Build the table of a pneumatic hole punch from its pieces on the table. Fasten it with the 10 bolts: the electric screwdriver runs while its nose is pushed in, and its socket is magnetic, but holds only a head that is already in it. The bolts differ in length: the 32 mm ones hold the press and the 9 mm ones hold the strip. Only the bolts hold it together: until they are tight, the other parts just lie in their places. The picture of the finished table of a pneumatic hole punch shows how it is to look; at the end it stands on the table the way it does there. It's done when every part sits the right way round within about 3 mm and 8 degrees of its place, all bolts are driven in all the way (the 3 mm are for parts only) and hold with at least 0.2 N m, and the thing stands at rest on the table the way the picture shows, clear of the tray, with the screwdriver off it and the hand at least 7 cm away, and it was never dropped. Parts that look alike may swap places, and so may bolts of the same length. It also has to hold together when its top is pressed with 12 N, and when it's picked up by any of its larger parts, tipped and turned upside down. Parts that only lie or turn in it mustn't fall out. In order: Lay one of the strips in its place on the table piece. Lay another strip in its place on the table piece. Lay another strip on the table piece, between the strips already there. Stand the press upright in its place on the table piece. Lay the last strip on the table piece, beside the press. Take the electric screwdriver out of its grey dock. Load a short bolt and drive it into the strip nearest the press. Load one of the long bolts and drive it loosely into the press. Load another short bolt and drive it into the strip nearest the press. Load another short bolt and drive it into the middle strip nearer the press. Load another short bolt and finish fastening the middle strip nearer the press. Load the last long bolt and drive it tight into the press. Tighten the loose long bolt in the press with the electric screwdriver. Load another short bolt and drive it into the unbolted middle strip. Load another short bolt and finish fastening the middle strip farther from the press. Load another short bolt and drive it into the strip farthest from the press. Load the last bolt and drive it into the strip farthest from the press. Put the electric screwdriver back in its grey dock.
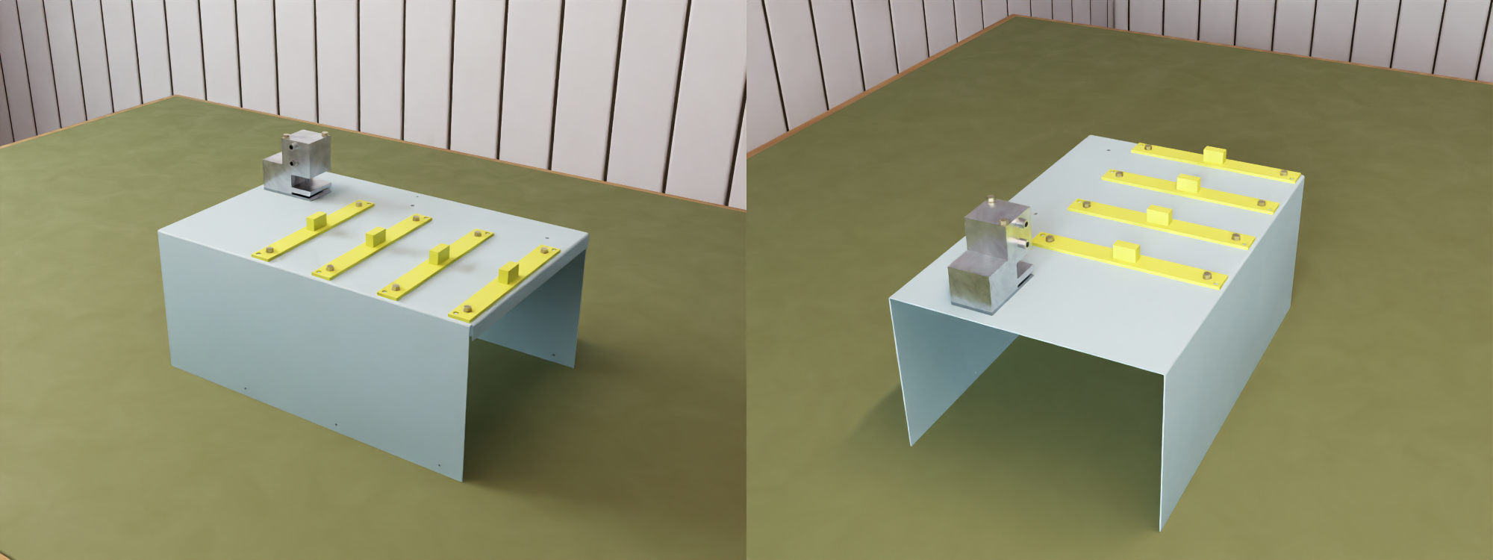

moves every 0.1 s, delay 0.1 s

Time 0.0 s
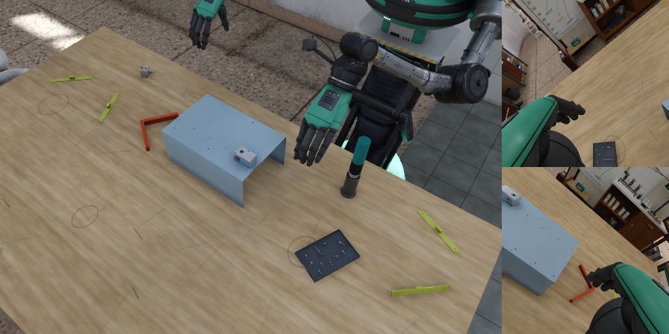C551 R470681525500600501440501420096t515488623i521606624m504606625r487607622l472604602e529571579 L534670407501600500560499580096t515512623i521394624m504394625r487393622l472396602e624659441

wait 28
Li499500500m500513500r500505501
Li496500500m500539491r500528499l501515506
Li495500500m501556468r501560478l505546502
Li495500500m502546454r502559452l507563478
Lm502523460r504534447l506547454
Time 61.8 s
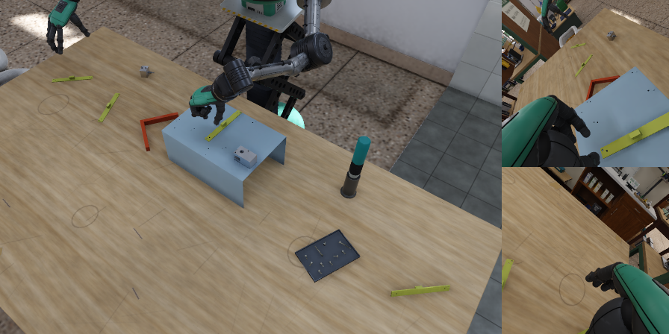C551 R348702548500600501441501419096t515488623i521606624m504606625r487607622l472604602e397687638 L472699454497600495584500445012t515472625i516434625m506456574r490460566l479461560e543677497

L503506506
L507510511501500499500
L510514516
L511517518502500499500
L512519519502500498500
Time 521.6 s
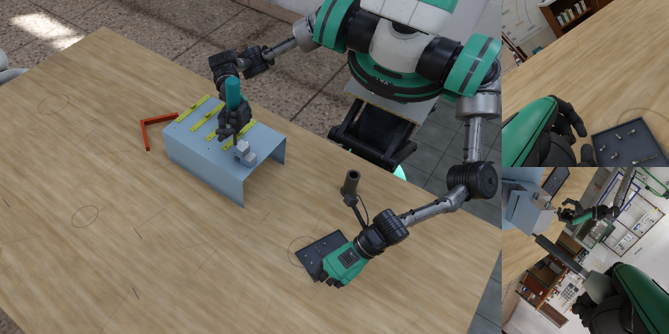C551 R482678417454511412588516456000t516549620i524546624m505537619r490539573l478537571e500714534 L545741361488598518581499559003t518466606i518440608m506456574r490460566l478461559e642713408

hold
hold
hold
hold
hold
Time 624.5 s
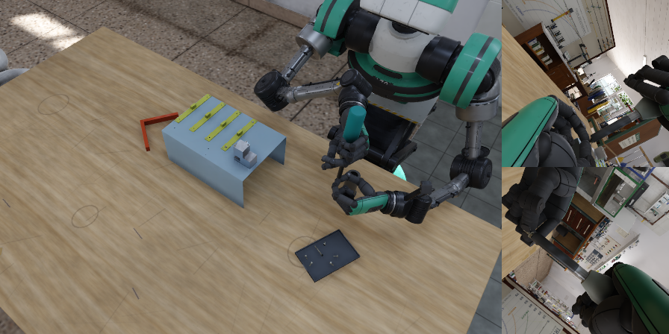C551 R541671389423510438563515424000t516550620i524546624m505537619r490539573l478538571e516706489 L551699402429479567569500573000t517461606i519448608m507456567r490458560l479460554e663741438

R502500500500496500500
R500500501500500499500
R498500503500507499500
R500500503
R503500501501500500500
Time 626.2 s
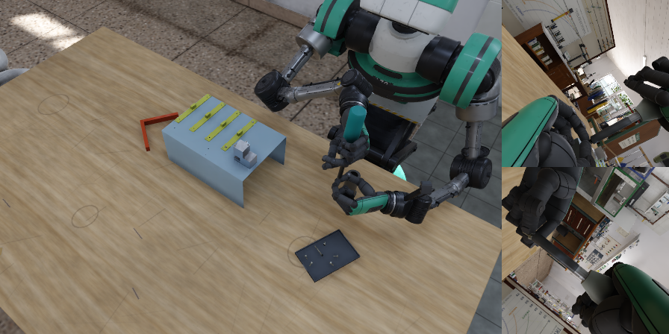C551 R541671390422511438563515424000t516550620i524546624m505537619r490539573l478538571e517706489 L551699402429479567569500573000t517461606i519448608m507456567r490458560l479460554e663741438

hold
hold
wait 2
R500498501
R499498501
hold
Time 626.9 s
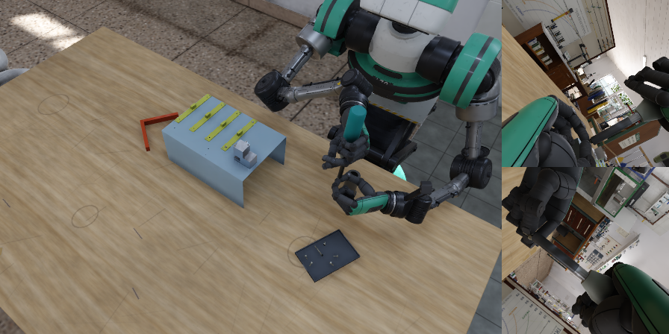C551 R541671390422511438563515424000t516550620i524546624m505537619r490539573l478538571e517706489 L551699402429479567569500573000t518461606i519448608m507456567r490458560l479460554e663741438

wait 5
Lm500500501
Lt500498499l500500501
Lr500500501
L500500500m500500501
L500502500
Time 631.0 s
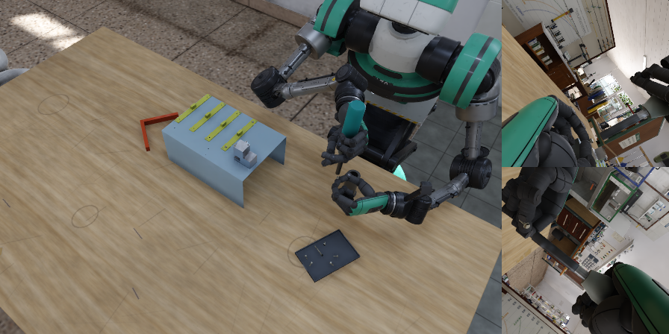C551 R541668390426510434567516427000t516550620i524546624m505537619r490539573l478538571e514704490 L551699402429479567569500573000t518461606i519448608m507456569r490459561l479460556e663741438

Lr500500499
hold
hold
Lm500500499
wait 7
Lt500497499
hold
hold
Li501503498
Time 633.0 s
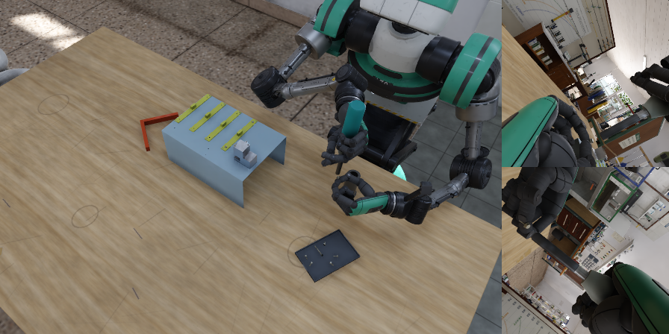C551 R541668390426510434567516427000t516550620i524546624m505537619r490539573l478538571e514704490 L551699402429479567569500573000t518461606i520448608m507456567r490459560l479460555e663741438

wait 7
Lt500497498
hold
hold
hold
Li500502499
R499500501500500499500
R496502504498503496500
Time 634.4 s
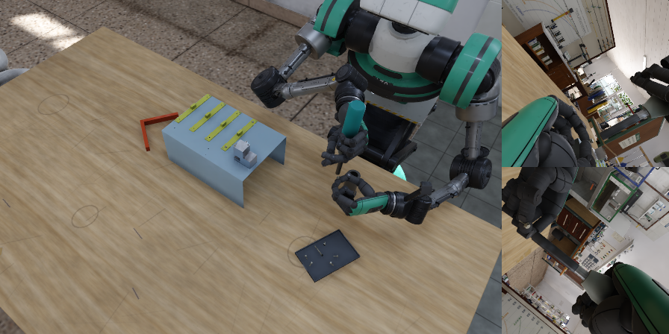C551 R541668390426510434567516427000t516550620i524546624m505537619r490539573l478538571e514704490 L551699402429479567569500573000t518461606i519448608m507456567r490459560l479460555e663741438

R494504507496507493500
R493506509495509492500
R495507508495509492500
R497505505497506495500
hold
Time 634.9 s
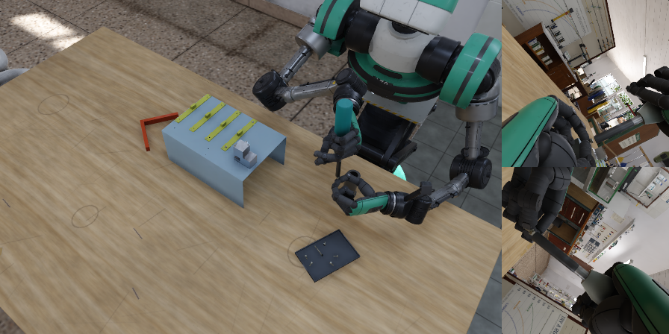C551 R537672393420513442559503419000t516550620i524546624m505537619r490539573l478538571e515709492 L551699402429479567569500573000t518461606i519448608m507456567r490459560l479460555e663741438

R500500500
R500501500
L500499501
R501500500
R501499499500497500500
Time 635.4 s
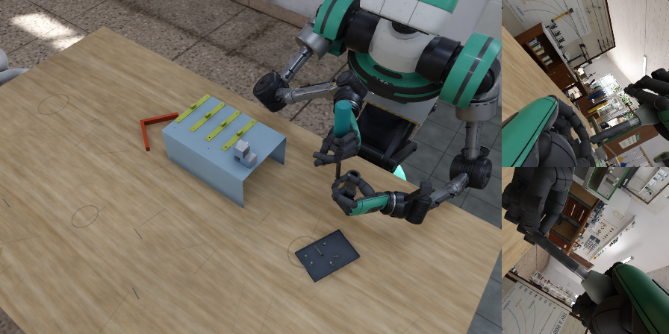C551 R537672393419513443558502419000t516550620i524546624m505537619r490539573l478538571e516710493 L551699402429479567569500573000t517461606i519448608m507456567r490459560l479460555e663741438

R501500499499496500500e494499505
R500500502500502499500
R499500504501508498500
R501499502501504499500
R502499500500498500500
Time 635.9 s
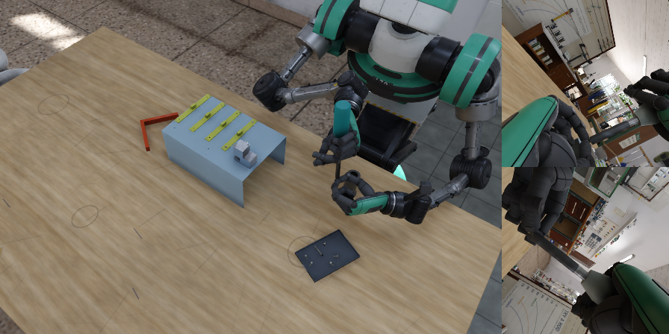C551 R537673394418514445556502417000t516550620i524546624m505537619r490539573l478538571e515709492 L550699402429479567569499573000t517461606i519448608m507456567r490459560l479460555e663741438

hold
hold
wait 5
Lt501498499
L501500501m500500501
hold
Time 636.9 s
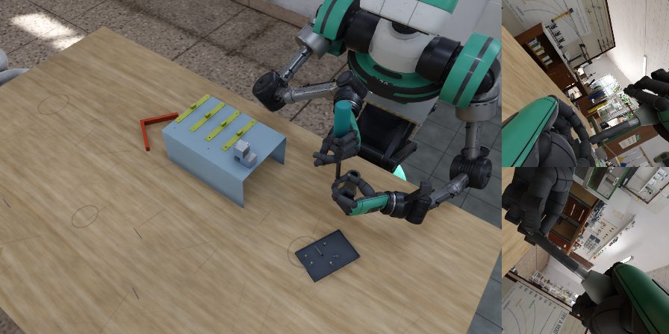C551 R537673393419513443558502419000t516550620i524546624m505537619r490539573l478538571e515709493 L551699402429479567569500573000t517461606i519448608m507456567r490459560l479460555e663741438

hold
L501501500
L501502500m500500501r500500501
L501504500
L501505500
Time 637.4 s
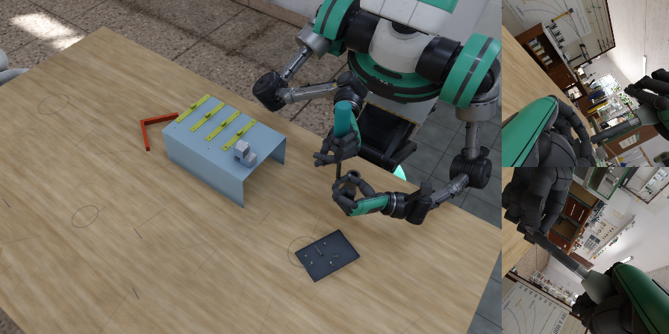C551 R537673393419513443558502419000t516550620i524546624m505537619r490539573l478538571e515709493 L551700402429479567569500573000t518461606i519448608m507456568r490459561l479460555e663741439

L501506500l500501501
L500505500
L500504500i500502499
hold
hold
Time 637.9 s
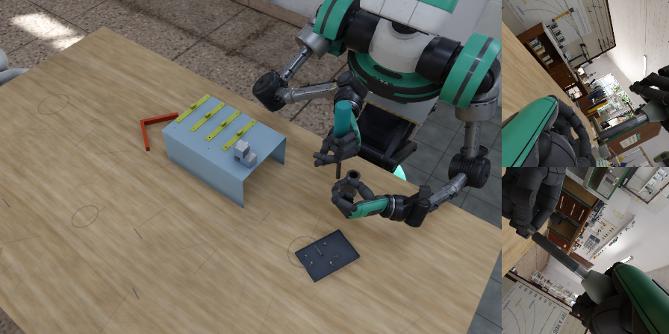C551 R537673393419513443558502419000t516550620i524546624m505537619r490539573l478538571e515709493 L551703402429479567569500573000t518460606i519449608m507456569r490459561l478460556e663742440

Lt500499500
hold
hold
hold
hold
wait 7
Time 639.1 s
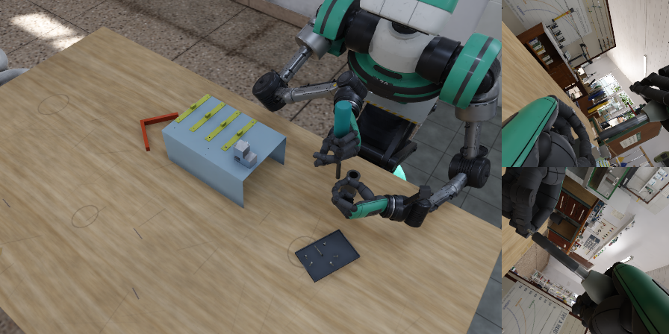C551 R537673393419513443558502419000t516550620i524546624m505537619r490539573l478538571e515709493 L551703401429479567569500573000t518460606i519449608m507456569r490459561l478460556e663742440

hold
hold
hold
hold
hold
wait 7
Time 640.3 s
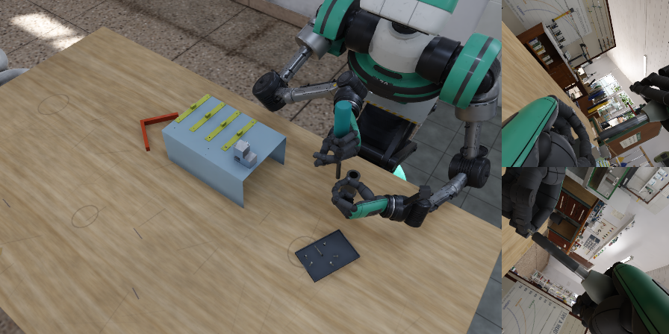C551 R537673393419513443558502419000t516550620i524546624m505537619r490539573l478538571e515709493 L551703401429479567569500573000t518460606i519449608m507456569r490459561l478460556e663742440

hold
hold
hold
hold
hold
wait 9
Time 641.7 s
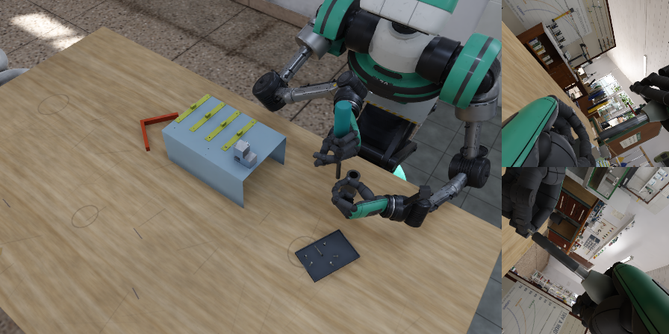C551 R537673393419513443558502419000t516550620i524546624m505537619r490539573l478538571e515709493 L551703401429479567569500573000t518460606i519449608m507456569r490459561l478460556e663742440

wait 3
Lm500500501
L501500500t500501500i500498500m500500502r500500502l501500502
L501501500t499503500i499494500m500501504l501500503
L500502500t500505500i499491500r500500503l500500504
L500502501i499493500m499500502l500500502
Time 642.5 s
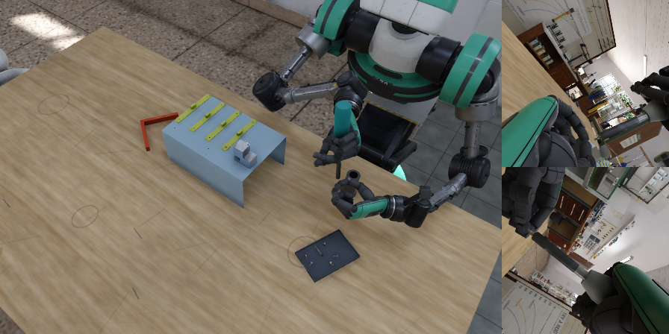C551 R537673393419513443558502419000t516550620i524546624m505537619r490539573l478538571e515709493 L551703401429479567569500573000t518462606i519446608m507457572r490459563l479461558e663742440

Lt500503500m499499502r500500502
L501501500r500501501
L503502497r500501501
R498498501502498500500 L508503493
R493495503505495500500 L513503488
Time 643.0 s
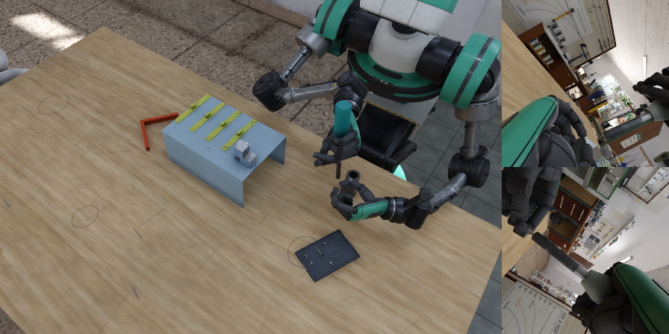C551 R537673393419513443558502419000t516550620i524546624m505537619r490539573l478538571e515709493 L552704401429479567569500573003t518466606i518440608m506456574r490460566l479461559e663742441

R486493507508492501500 L512504487498501498500
R479493511510490502500 L507505489494501495500
R475494513510489502500 L502508489489502491500
R473495514509490501500 L499513486483503485500
R470497515508491501500 L499516482479503481500
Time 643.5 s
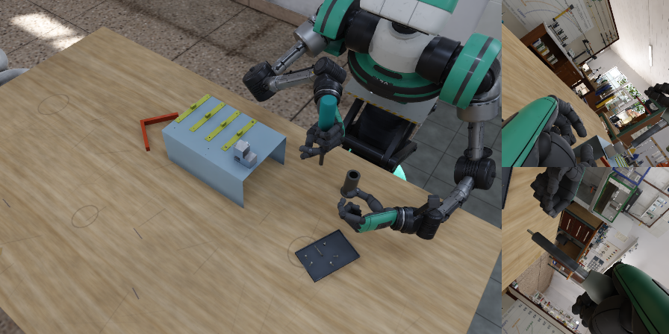C551 R529671398428519433570515430000t516550620i524546624m505537619r490539573l478538571e507705499 L555708394429493570570501571003t518466606i518440608m506456574r490460566l479461559e665739436

R466499517508492501500 L499518480477503480500
R462499519508493501500 L499517481478503481500
R461499519507493500500 L498515484481503483500
R464500518506494500500 L499514485482502483500
R468501515506495500500 L499517483479502482500
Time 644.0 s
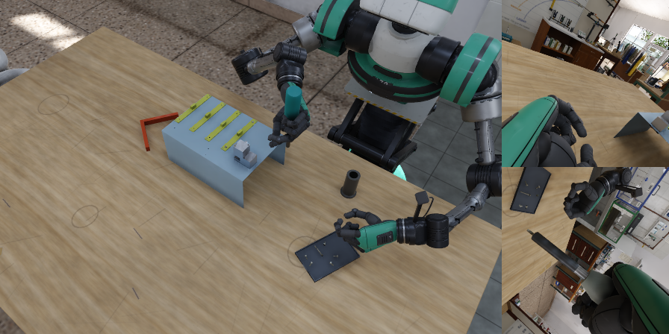C551 R511671407438526426578525443000t516550620i524546624m505537619r490539573l478538571e498701514 L554720385439541568575503566003t518466606i518440608m506456574r490460566l479461559e665728421

R467503516506496501500 L499518482479503482500
R461505519506495501500 L499516485481503483500
R458508521506495500500 L498516486481502483500
R459508520505495500500 L497518485479503482500
R464511518505496500500 L497521482478503480500
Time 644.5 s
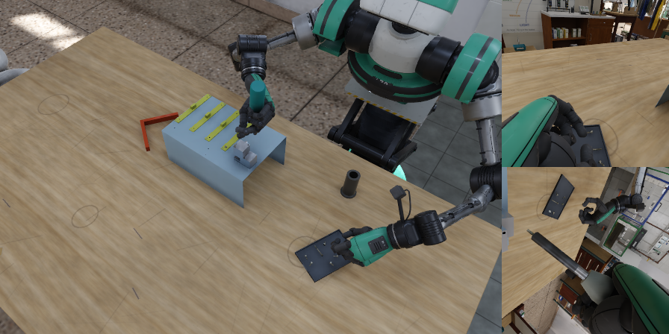C551 R494674415443531424582531452000t516550620i524546624m505537619r490539573l478538571e494699527 L554729377458575551579503561003t518466606i518440608m506456574r490460566l479461559e662720413

R470511515504497501500 L497521482478503480500
R472513516504497501500 L497517484480503483500
R467514518504496501500 L497512489485502488500
R465515518504496500500 L498506494491501492500
R470515515504497500500 L499502499
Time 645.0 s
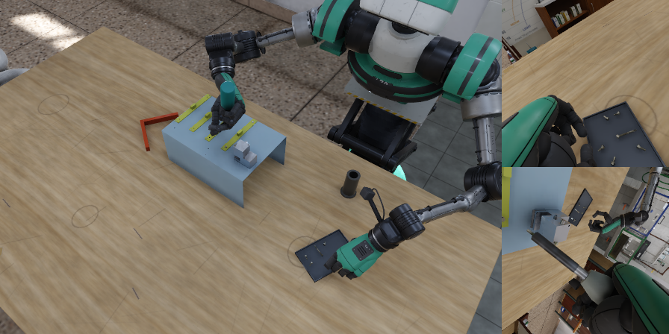C551 R475682425449536422585536461000t516550620i524546624m505537619r490539573l478538571e494699536 L554741367487597521583499556003t518466606i518440608m506456574r490460566l479461559e654714408

R477518512504498500500
R481523511503498500500
R486523508502499500500
R492519504
R498512501501500500500
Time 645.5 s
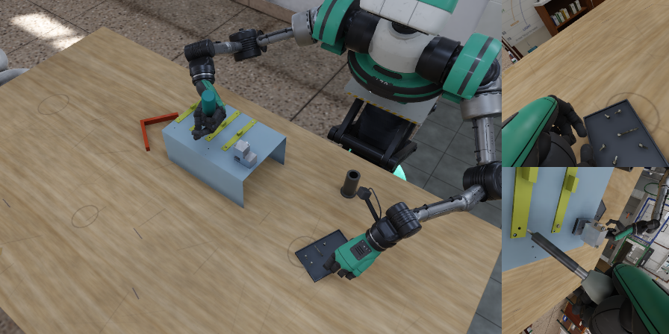C551 R465693430452539421586537466000t516550620i524546624m505537619r490539573l478538570e494701541 L554741367489598519583498556003t518466606i518440608m506456574r490460566l479461559e653713408

hold
hold
hold
L500499500499500500500
hold
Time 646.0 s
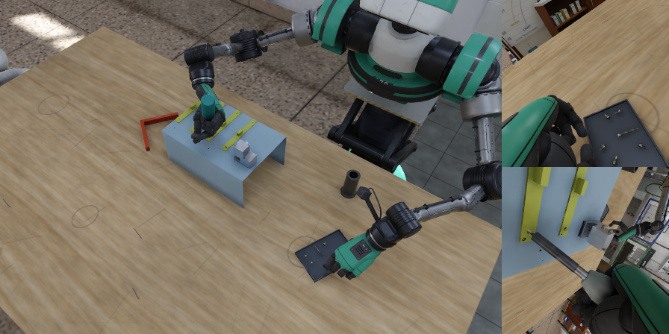C551 R464695430452539421586538466000t516550620i524546624m505537619r490539573l478538570e495702542 L554741367489598519583498556003t518466606i518440608m506456574r490460566l479461559e653713408

hold
hold
hold
hold
hold
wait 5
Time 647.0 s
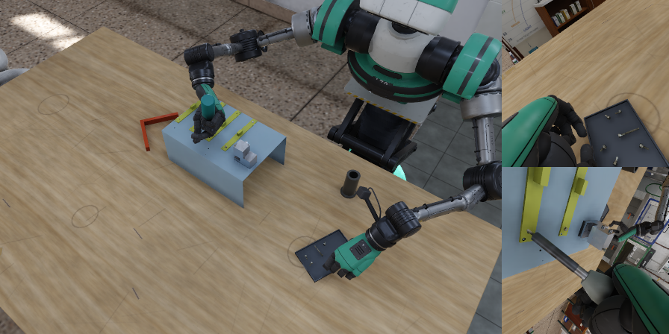C551 R464695430452539422586538466000t516550620i524546624m505537619r490539573l478538570e495702542 L553741367489598518583499556003t518466606i518440608m506456574r490460566l479461559e653713408

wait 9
R501500499
R502501496
R502501495
R501501497
R500501500
R500501501
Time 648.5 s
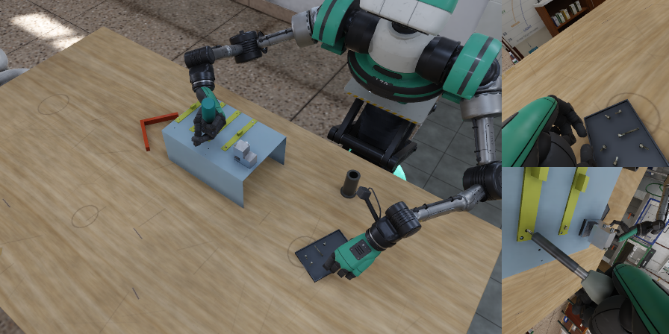C551 R465696429452539422586538466000t516550620i524546624m505537619r490539573l478538570e495703541 L553741367489598518583499556003t518466606i518440608m506456574r490460566l479461559e653713408

R500501501
R500501500
hold
hold
R500499500
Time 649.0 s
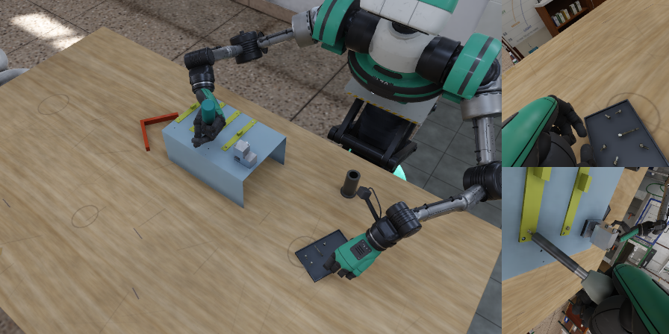C551 R465697428452539422586538466000t516550620i524546624m505537619r490539573l478538570e495703541 L554741367489598518583499556003t518466606i518440608m506456574r490460566l479461559e653713408

R500499499
hold
R501499499
R501499499
R501499498
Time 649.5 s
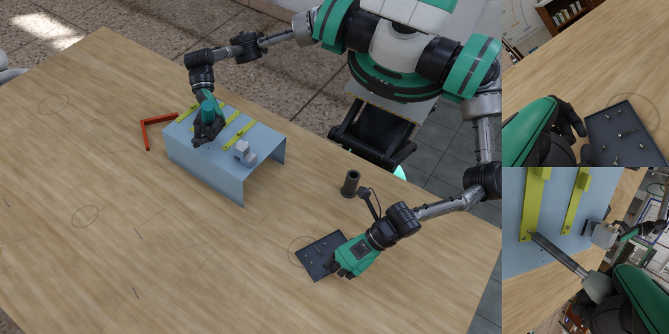C551 R464697428452540422586538466000t516550620i524546624m505537619r490539573l478538570e495703540 L553741367489598518583499556003t518466606i518440608m506456574r490460566l479461559e653713408

R500497500497500499500
R499494504493500498500
R498491509488500498500
R498491512485500497500
R498492514484500497500
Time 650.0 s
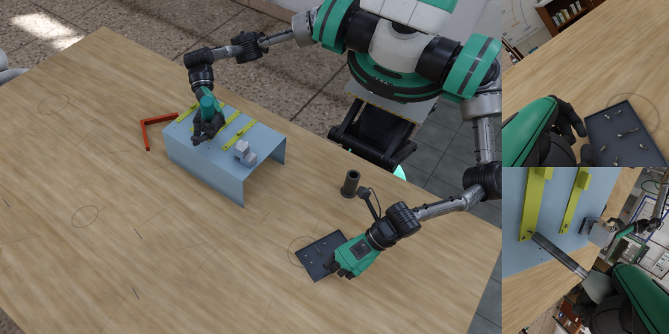C551 R464695430452534419587533463000t516550620i524546624m505537619r490539573l478538571e496705543 L553741367489598518583499556003t518466606i518440608m506456574r490460566l479461559e653713408

R498493515485500497500
R498494514486500497500
R498494513487500497500e511513516
R499495511490500498500
R499497507494500499500
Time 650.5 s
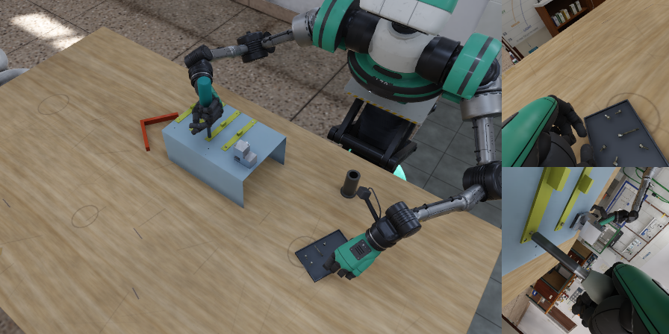C551 R463691436454514413588519457000t516550620i524546624m505537619r490539573l478538570e501712553 L553741367489598518583499556003t518466606i518440608m506456574r490460566l479461559e653713408

R500498503498500499500
hold
R500499500
hold
hold
hold
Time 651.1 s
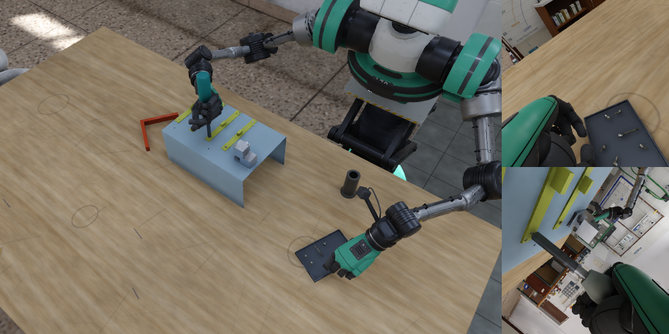C551 R463691438454510412588516456000t516550620i524546624m505537619r490539573l478538570e503714554 L553741367489598518583499556003t518466606i518440608m506456574r490460566l479461559e653713408

hold
R501502501
R501504501
R500506500
R500506500
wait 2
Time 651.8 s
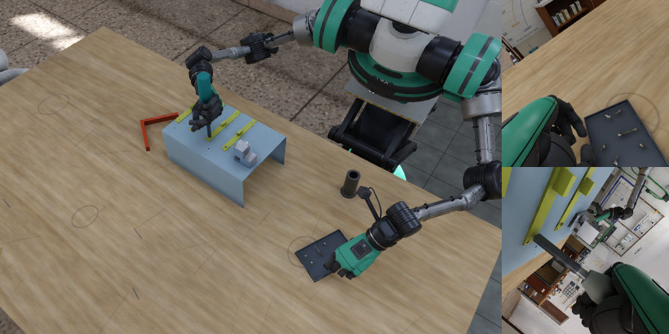C551 R463691438454510412588516455000t516550620i524546624m505537619r490539573l478538570e503714555 L554741367489598518583499556003t518466606i518440608m506456574r490460566l479461559e653713408

R500504500
hold
hold
R500505500
hold
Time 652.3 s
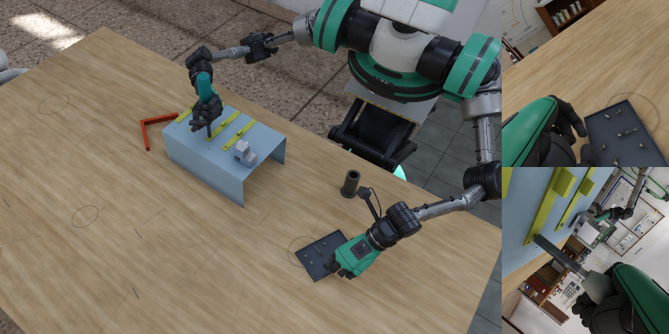C551 R463692438454510412588516455000t516550620i524546624m505537619r490539573l478538570e503714555 L554741367489598518583499556003t518466606i518440608m506456574r490460566l479461559e653713408

hold
hold
hold
hold
R501505500
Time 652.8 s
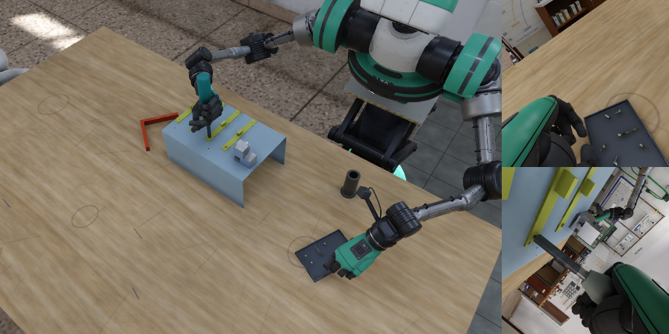C551 R463692438454510412588516456000t516550620i524546624m505537619r490539573l478538570e503714554 L554741367489598518583499556003t518466606i518440608m506456574r490460566l479461559e653713408

hold
hold
hold
hold
hold
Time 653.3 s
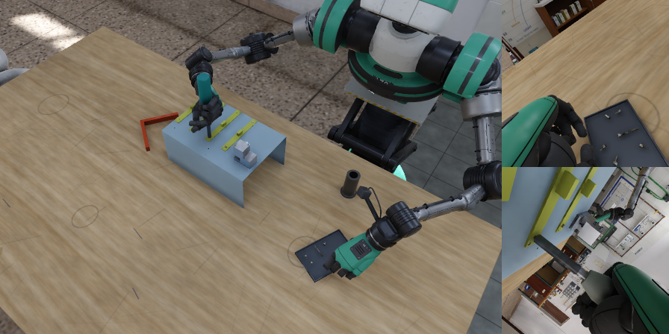C551 R463692438454510412588516456000t516550620i524546624m505537619r490539573l478538570e503714555 L554741367489598518583499556003t518466606i518440608m506456574r490460566l479461559e653713408

R500505500
hold
hold
hold
hold
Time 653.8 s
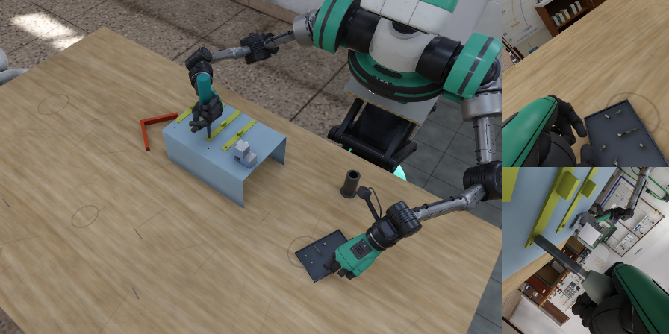C551 R463692438454510412588516456000t516550620i524546624m505537619r490539573l478538570e503714554 L554741367489598518583499556003t518466606i518440608m506456574r490460566l479461559e653713408

hold
R500505500
hold
hold
hold
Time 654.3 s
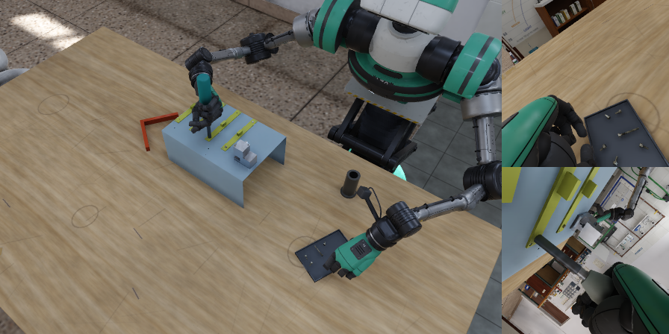C551 R463692438454510412588516456000t516550620i524546624m505537619r490539573l478538570e503714554 L554741367489598518583499556003t518466606i518440608m506456574r490460566l479461559e653713408

R501505500
hold
hold
hold
hold
